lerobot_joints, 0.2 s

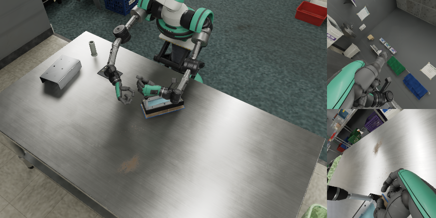R joints 91 7 -71 39 119 -44 39, 718 112 108, -26 93 -26, 91 14 -40, 7, tips 17 31 106, 18 62 108, 6 44 74, -10 40 66, -21 39 59. L joints 74 10 10 49 96 -87 11, 681 141 266, -36 -93 7, -92 34 -18, 0, tips 67 -94 79, 22 -41 73, 5 -39 72, -11 -37 71, -28 -42 73. Torso joints 134. Base. Camera 1542 853 1349, -53 -35 -77, -54 84 -1
{"right_j1.pos": 90.6, "right_j2.pos": 6.8, "right_j3.pos": -71.3, "right_j4.pos": 38.9, "right_j5.pos": 119.4, "right_j6.pos": -44.3, "right_j7.pos": 38.6, "right_grip.pos": 7, "right_thumb_x.pos": 17.4, "right_thumb_y.pos": 31.4, "right_thumb_z.pos": 106.5, "right_index_x.pos": 18.0, "right_index_y.pos": 62.5, "right_index_z.pos": 107.9, "right_middle_x.pos": 6.4, "right_middle_y.pos": 43.7, "right_middle_z.pos": 74.2, "right_ring_x.pos": -9.5, "right_ring_y.pos": 39.9, "right_ring_z.pos": 66.1, "right_little_x.pos": -20.8, "right_little_y.pos": 38.8, "right_little_z.pos": 59.5, "left_j1.pos": 73.8, "left_j2.pos": 10.0, "left_j3.pos": 10.0, "left_j4.pos": 48.8, "left_j5.pos": 95.7, "left_j6.pos": -86.5, "left_j7.pos": 10.7, "left_grip.pos": 0, "left_thumb_x.pos": 66.8, "left_thumb_y.pos": -94.4, "left_thumb_z.pos": 79.4, "left_index_x.pos": 22.2, "left_index_y.pos": -41.0, "left_index_z.pos": 72.7, "left_middle_x.pos": 5.0, "left_middle_y.pos": -39.3, "left_middle_z.pos": 72.0, "left_ring_x.pos": -11.0, "left_ring_y.pos": -36.6, "left_ring_z.pos": 70.6, "left_little_x.pos": -28.5, "left_little_y.pos": -41.9, "left_little_z.pos": 72.6, "t1.pos": 134.5, "forward.pos": 0.0, "left.pos": 0.0, "turn_left.pos": 0.0}

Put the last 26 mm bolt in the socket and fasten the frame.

{"right_j1.pos": 90.6, "right_j2.pos": 6.7, "right_j3.pos": -71.2, "right_j4.pos": 38.8, "right_j5.pos": 119.4, "right_j6.pos": -44.4, "right_j7.pos": 38.6, "right_grip.pos": 7, "right_thumb_x.pos": 17.5, "right_thumb_y.pos": 31.2, "right_thumb_z.pos": 106.5, "right_index_x.pos": 18.1, "right_index_y.pos": 62.3, "right_index_z.pos": 107.8, "right_middle_x.pos": 6.3, "right_middle_y.pos": 43.8, "right_middle_z.pos": 73.7, "right_ring_x.pos": -9.6, "right_ring_y.pos": 39.8, "right_ring_z.pos": 65.5, "right_little_x.pos": -20.6, "right_little_y.pos": 38.8, "right_little_z.pos": 59.5, "left_j1.pos": 74.6, "left_j2.pos": 10.0, "left_j3.pos": 10.0, "left_j4.pos": 47.9, "left_j5.pos": 95.7, "left_j6.pos": -86.8, "left_j7.pos": 11.1, "left_grip.pos": 0, "left_thumb_x.pos": 63.5, "left_thumb_y.pos": -96.2, "left_thumb_z.pos": 79.2, "left_index_x.pos": 21.5, "left_index_y.pos": -41.3, "left_index_z.pos": 68.9, "left_middle_x.pos": 5.0, "left_middle_y.pos": -40.6, "left_middle_z.pos": 67.0, "left_ring_x.pos": -11.1, "left_ring_y.pos": -37.9, "left_ring_z.pos": 65.5, "left_little_x.pos": -28.6, "left_little_y.pos": -42.1, "left_little_z.pos": 71.2, "t1.pos": 134.2, "forward.pos": 0.1, "left.pos": 0.1, "turn_left.pos": 0.0}
